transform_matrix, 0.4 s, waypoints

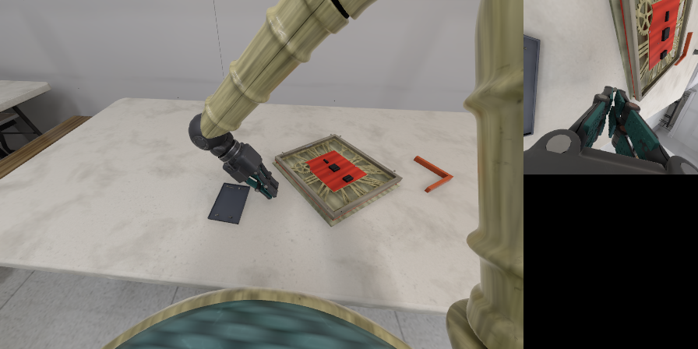R 503 24 844, -2 -65 -76, -9 -75 65, 6. Base. Head 6 44. Camera 131 9 1263, 71 8 -70, 11 -99 0
matrix: 0.996 -0.091 -0.017 0.503 -0.080 -0.753 -0.653 0.024 0.047 0.652 -0.757 0.844; gripper: 0.006
base: 0.000 0.000 0.000
head: 0.109 0.775

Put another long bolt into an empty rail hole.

matrix: 0.858 -0.513 0.022 0.491 -0.394 -0.686 -0.611 -0.021 0.329 0.516 -0.791 0.851; gripper: 0.000
